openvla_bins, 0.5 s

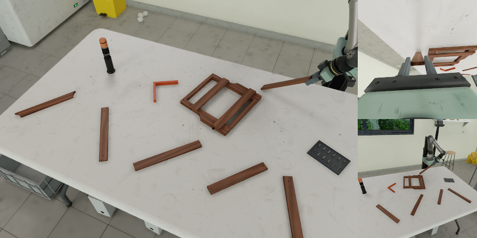R 587 -175 1304, -39 26 88, -64 61 -47, 36. Base. Camera 1849, -3 -63 -77

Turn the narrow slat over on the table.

156 181 157 115 140 118 52 128 128 128
